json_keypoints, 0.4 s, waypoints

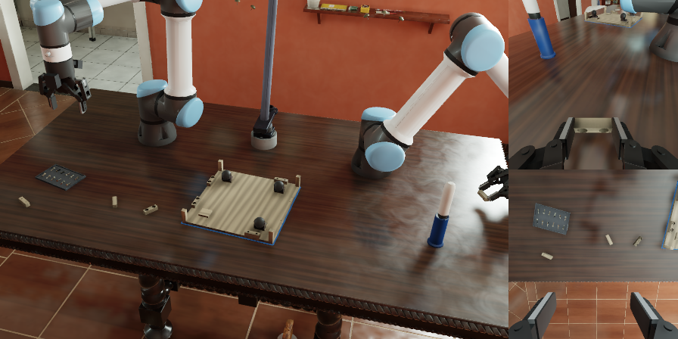R 538 -454 368, 0 0 -100, 0 100 0, 85. L 176 805 47, 38 -76 -52, -89 -45 0, 46. Camera 1724 401 1075, -80 -20 -56, -25 97 1
{"right": {"points": [537.8, -454.0, 487.7, 538.2, -506.8, 367.8, 538.2, -401.6, 367.6]}, "left": {"points": [130.1, 896.2, 110.0, 146.6, 789.9, 47.4, 205.2, 819.3, 47.3]}}

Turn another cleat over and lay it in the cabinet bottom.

{"right": {"points": [538.0, -454.1, 487.5, 538.4, -506.7, 367.5, 538.3, -401.4, 367.6]}, "left": {"points": [176.4, 822.4, 170.4, 174.0, 726.4, 93.5, 226.5, 740.4, 93.6]}}
